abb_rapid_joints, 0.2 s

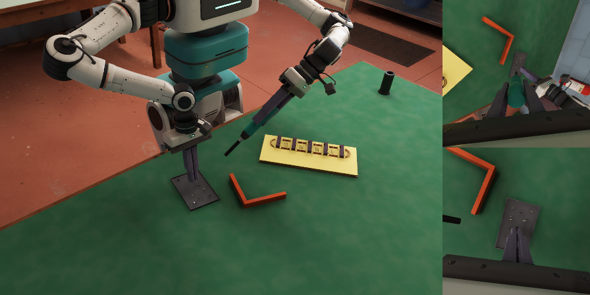R joints 83 70 -114 126 -119 64 68, 356 -299 46, 14 -1 -99, -7 -100 0, 2. L joints 66 19 -69 87 -80 71 -110, 421 -102 201, -24 -66 -71, 26 -75 61, 35. Torso joints 384. Base. Camera 1063 -785 854, -59 50 -63, 63 77 1
T_ROB_R: MoveAbsJ [82.8,70.0,-113.8,126.0,-119.3,63.8,68.1], vmax, fine, tool0;
T_ROB_R: g_MoveTo 1.8;
T_ROB_L: MoveAbsJ [66.4,18.5,-69.0,87.2,-80.0,70.7,-110.4], vmax, fine, tool0;
T_ROB_L: g_MoveTo 34.6;
Set_torso [384.5];
Set_base [0.0,0.0,0.0];

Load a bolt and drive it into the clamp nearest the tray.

T_ROB_R: MoveAbsJ [82.1,75.7,-114.9,130.5,-126.3,56.0,47.9], vmax, fine, tool0;
T_ROB_R: g_MoveTo 3.3;
T_ROB_L: MoveAbsJ [66.6,16.7,-69.6,87.0,-80.9,69.7,-108.9], vmax, fine, tool0;
T_ROB_L: g_MoveTo 24.2;
